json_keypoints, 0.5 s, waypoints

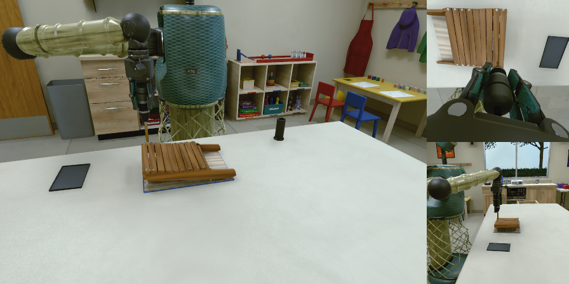R 604 -162 241, 0 0 -100, -7 -100 0, 35. Base. Camera 1463 4 517, -89 8 -45, 8 100 2
{"arm": {"points": [603.9, -162.2, 361.0, 606.1, -134.8, 241.0, 602.1, -189.9, 241.1]}, "base": [0.0, 0.0, 0.000]}

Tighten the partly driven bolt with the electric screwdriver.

{"arm": {"points": [584.2, -167.8, 355.2, 580.7, -145.5, 235.2, 588.7, -190.1, 235.2]}, "base": [0.0, 0.0, -0.001]}
